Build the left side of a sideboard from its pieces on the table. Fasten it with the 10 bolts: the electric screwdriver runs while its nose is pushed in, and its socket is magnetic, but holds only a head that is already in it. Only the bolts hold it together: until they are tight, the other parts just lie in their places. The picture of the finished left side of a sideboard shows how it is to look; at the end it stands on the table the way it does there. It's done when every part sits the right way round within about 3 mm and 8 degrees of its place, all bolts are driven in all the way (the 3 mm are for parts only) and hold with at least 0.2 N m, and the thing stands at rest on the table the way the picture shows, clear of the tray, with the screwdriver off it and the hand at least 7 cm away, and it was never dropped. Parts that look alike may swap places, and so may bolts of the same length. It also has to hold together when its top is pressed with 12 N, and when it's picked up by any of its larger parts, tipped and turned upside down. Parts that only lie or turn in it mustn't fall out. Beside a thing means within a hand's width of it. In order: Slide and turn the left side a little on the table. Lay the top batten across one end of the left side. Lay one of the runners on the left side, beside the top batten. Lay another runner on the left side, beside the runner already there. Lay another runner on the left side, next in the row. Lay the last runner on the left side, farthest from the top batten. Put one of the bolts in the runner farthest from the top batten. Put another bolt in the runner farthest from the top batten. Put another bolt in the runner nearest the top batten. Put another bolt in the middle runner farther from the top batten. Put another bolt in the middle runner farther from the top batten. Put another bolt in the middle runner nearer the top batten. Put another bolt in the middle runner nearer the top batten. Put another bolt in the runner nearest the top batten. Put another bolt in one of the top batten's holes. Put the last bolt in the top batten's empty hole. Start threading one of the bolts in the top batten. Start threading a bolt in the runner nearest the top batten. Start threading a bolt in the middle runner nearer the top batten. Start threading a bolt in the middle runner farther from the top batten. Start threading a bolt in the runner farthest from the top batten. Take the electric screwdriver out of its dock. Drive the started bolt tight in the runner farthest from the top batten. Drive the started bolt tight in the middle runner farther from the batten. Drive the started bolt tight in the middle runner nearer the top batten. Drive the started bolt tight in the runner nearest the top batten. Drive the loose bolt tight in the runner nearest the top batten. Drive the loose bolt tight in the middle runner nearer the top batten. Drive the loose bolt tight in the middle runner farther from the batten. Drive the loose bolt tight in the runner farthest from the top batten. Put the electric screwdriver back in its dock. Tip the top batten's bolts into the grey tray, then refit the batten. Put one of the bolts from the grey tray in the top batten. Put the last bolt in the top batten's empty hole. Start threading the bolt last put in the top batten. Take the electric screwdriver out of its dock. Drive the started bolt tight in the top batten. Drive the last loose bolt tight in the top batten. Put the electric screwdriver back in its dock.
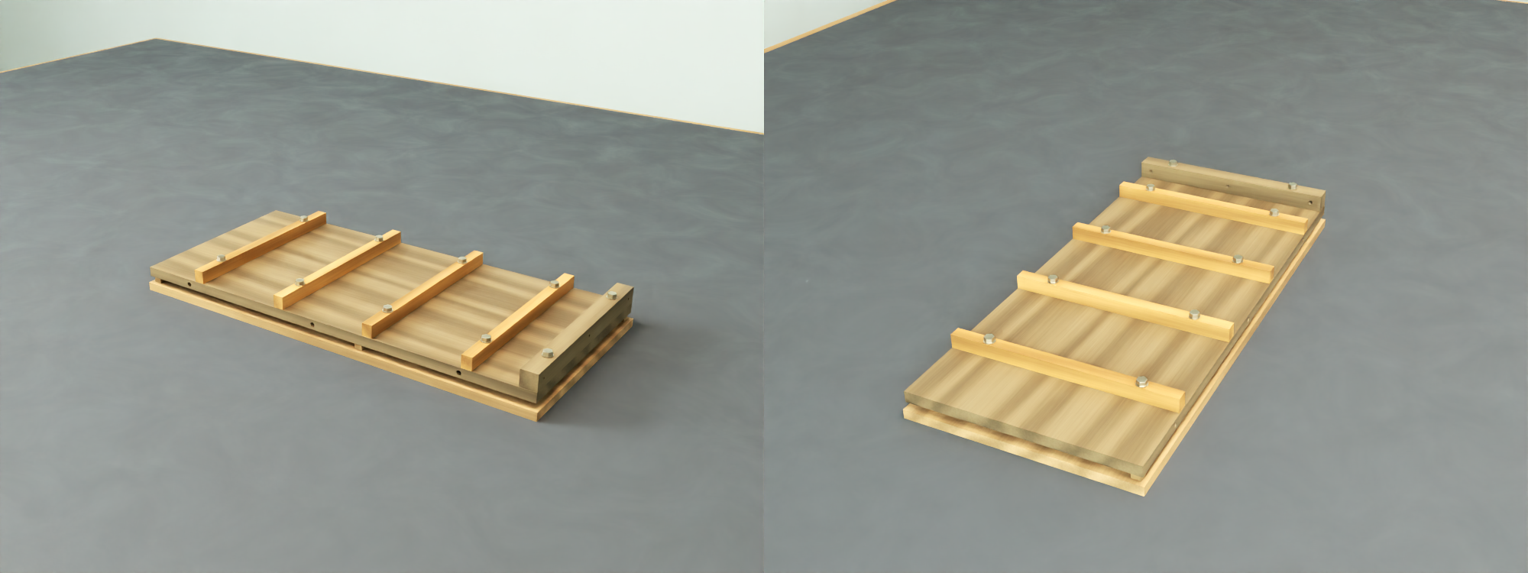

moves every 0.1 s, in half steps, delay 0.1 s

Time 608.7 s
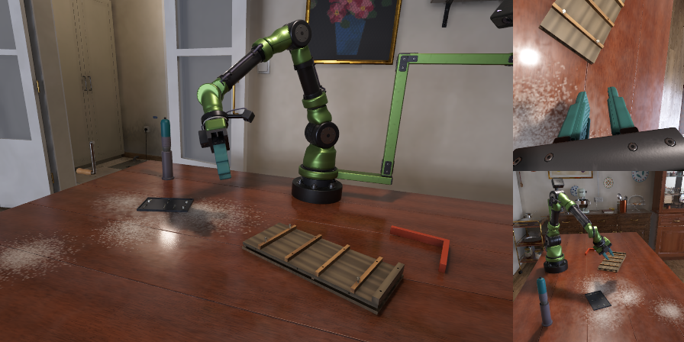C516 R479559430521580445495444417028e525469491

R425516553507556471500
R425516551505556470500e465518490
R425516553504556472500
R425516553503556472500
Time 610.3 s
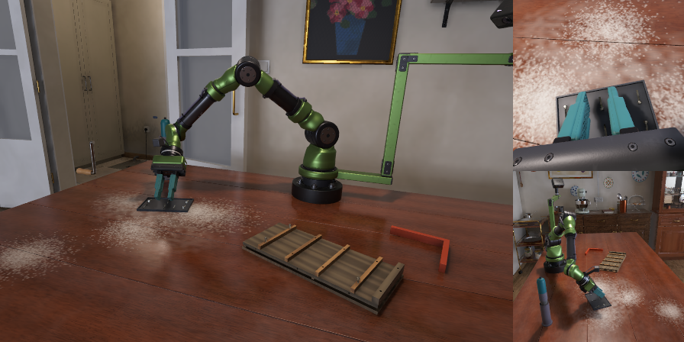C516 R433588463499575434400501503028e492495486

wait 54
R500500500500500500485
R500502500
R500506500
R500510500
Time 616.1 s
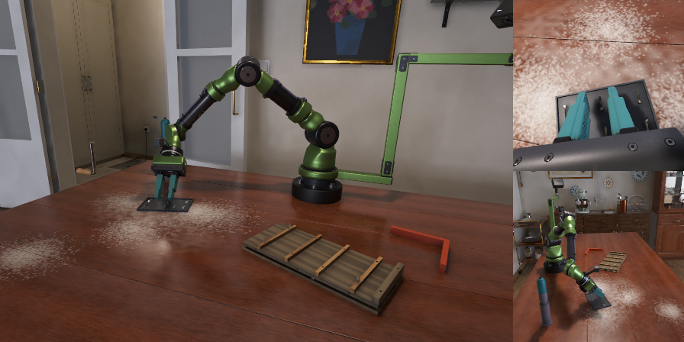C516 R433588463499575434400500503016e492495486

R500510500500498500500
R500512502
R500512502
R498512500
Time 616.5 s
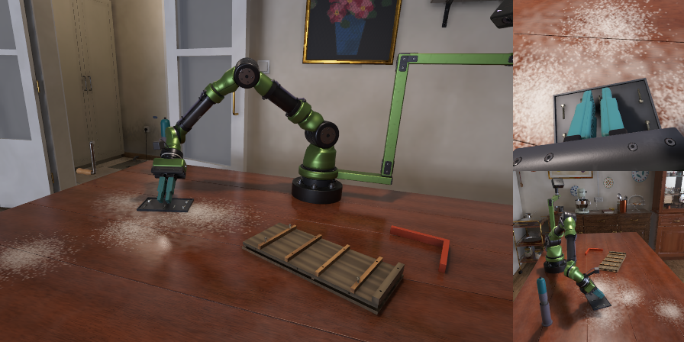C516 R433591463499575434400501502013e491497487

R498510500
R500508500
R500506500500500500487
R500506500
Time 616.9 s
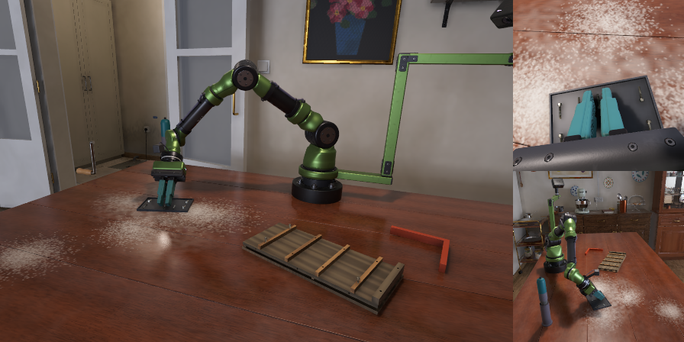C516 R433592463499575434400500502012e490498487

hold
hold
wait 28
R504504501
R504498501
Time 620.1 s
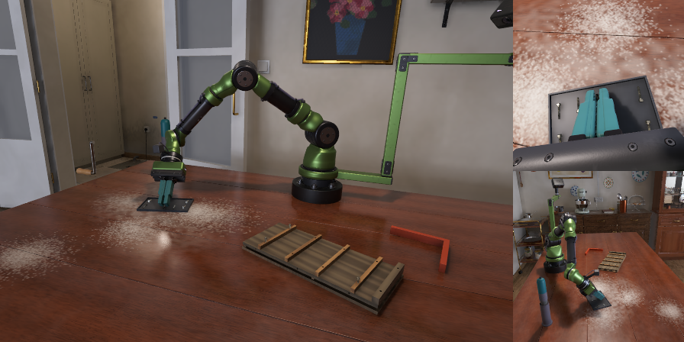C516 R432592463499575433400500502006e490498487

R504490499502498500500e508494487
R511478494506498503500
R527470486512496504500
R544466479521492505500
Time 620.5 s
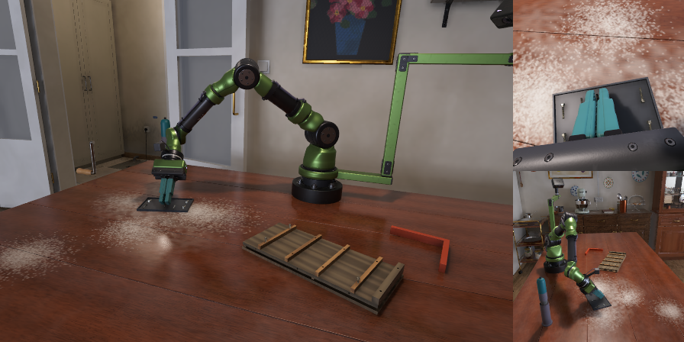C516 R435589462499577436400499501006e494493483

R561468471531488509500
R576470466537486510500
R585472461541484511500
R590474460541482509500
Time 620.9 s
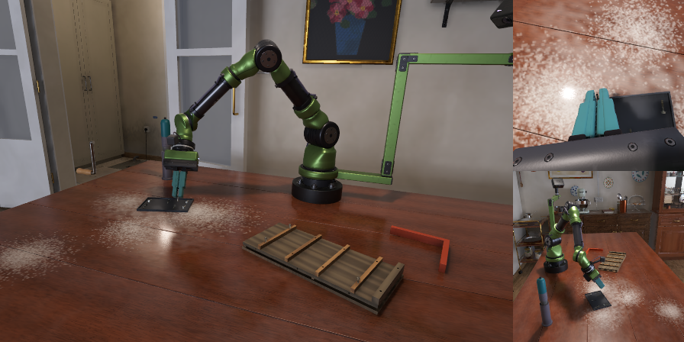C516 R449582455497590456401492491006e514480474

R592474460541480507500
R592476458543480507500
R592476456544480505500
R593476454542480505500
